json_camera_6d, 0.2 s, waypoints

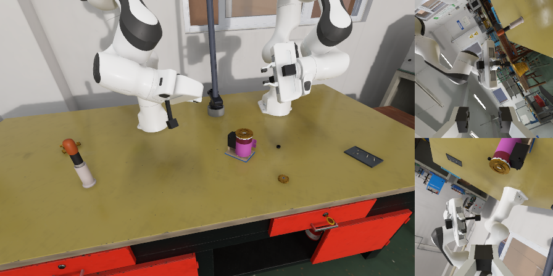R -35 -122 638, 82 16 55, -55 -3 83, 0. L 202 -214 699, -98 17 -6, 17 98 8, 31. Camera 563, -4 -83 -56
{"right": {"position": [-0.035, -0.122, 0.638], "rotation": [-0.155, 0.986, -0.061, -0.550, -0.035, 0.834], "gripper": 0.000}, "left": {"position": [0.202, -0.214, 0.699], "rotation": [-0.068, -0.065, 0.996, 0.168, 0.983, 0.075], "gripper": 0.031}}

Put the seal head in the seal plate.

{"right": {"position": [-0.065, -0.105, 0.625], "rotation": [-0.222, 0.955, -0.196, -0.706, -0.019, 0.708], "gripper": 0.000}, "left": {"position": [0.232, -0.197, 0.725], "rotation": [0.125, -0.067, 0.990, 0.266, 0.963, 0.032], "gripper": 0.031}}
